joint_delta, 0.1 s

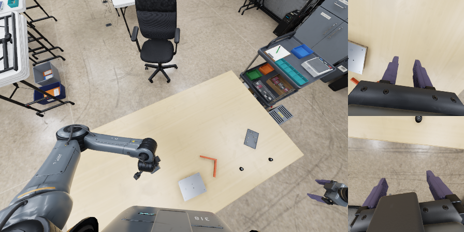R joints -9 90 -60 55 -26 32 29, 122 -812 227, 0 0 -100, 72 -69 0, 94. L joints 51 32 -101 125 -83 -45 130, 197 121 226, -1 -1 -100, 81 59 -1, 36. Torso joints 647. Base. Camera 216 4 994, 36 2 -93, 7 -100 0

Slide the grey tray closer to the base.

R498501498501505501503500 L499500499500500499501501 B500499555
